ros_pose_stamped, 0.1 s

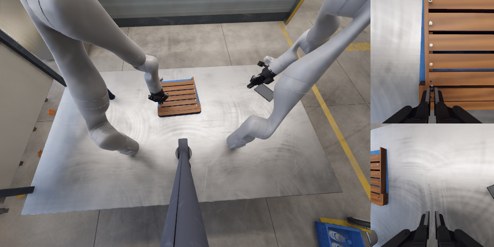R 392 -465 142, 2 38 -92, 12 -92 -38, 10. L 340 135 85, -1 -1 -100, 5 -100 1, 6. Camera -104 -3 800, 36 -2 -93, -6 -100 0
right_pose: {position: {x: 0.3917, y: -0.4646, z: 0.1424}, orientation: {x: -0.979, y: -0.057, z: -0.021, w: 0.195}}
right_gripper: {position: 0.0100}
left_pose: {position: {x: 0.3399, y: 0.1352, z: 0.0846}, orientation: {x: 1.000, y: 0.023, z: -0.004, w: 0.006}}
left_gripper: {position: 0.0057}

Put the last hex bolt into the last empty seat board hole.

right_pose: {position: {x: 0.3900, y: -0.5081, z: 0.1293}, orientation: {x: -0.986, y: 0.052, z: -0.003, w: 0.158}}
left_pose: {position: {x: 0.3397, y: 0.1382, z: 0.0755}, orientation: {x: 1.000, y: 0.023, z: -0.003, w: -0.002}}
left_gripper: {position: 0.0000}
